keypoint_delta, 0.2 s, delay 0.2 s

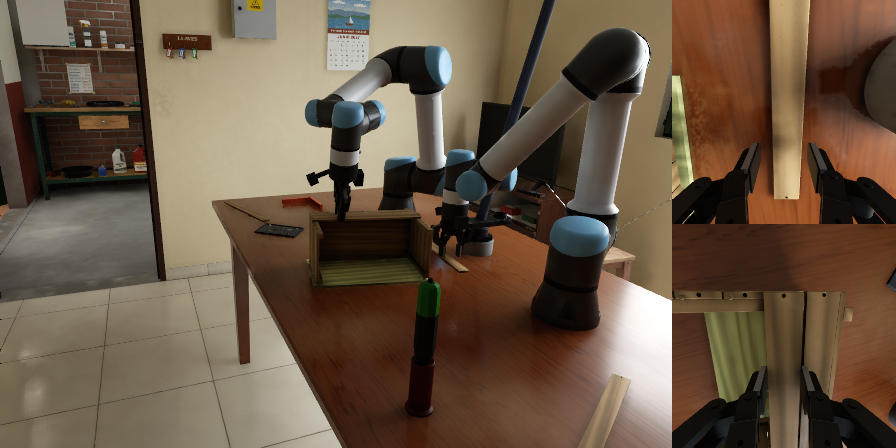R 20 383 1276, -4 98 21, -17 -22 96, 31. L 355 520 1352, 0 100 0, 96 0 28, 47. Camera 561, 1 31 95, 100 -2 0

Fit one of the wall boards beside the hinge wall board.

R500500500503504484497497515 L500500500
